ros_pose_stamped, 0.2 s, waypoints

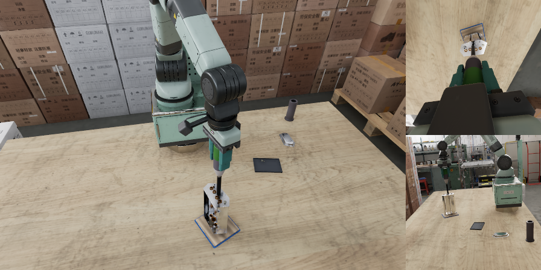R 463 52 323, 0 0 -100, 95 32 0, 36. Camera 904 -67 800, -75 13 -65, 18 98 -1
pose: {position: {x: 0.4629, y: 0.0517, z: 0.3226}, orientation: {x: 0.585, y: 0.811, z: -0.001, w: 0.002}}
gripper: {position: 0.0355}

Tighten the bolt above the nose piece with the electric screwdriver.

pose: {position: {x: 0.4625, y: 0.0513, z: 0.3191}, orientation: {x: 0.585, y: 0.811, z: 0.000, w: 0.002}}
gripper: {position: 0.0002}
